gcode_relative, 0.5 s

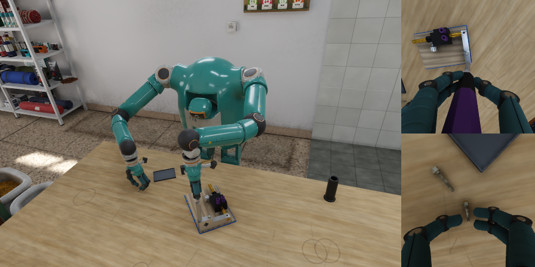R 464 -217 17, 1 4 -100, 15 99 4, 17, tips 0 -18 129, 12 16 131, -12 16 131. L 590 161 210, -2 1 -100, 87 49 -1, 16, tips 0 16 145, 12 -16 146, -12 -19 146. Base. Camera 1220 502 906, -77 -37 -53, -38 92 -9

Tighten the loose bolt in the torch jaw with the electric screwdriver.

T1 G91 G1 X0.0 Y0.0 Z0.0 A0.0 B0.0 C0.0 S16.7
T2 G91 G1 X-0.2 Y-0.3 Z-0.8 A0.0 B0.0 C0.0 S1.2
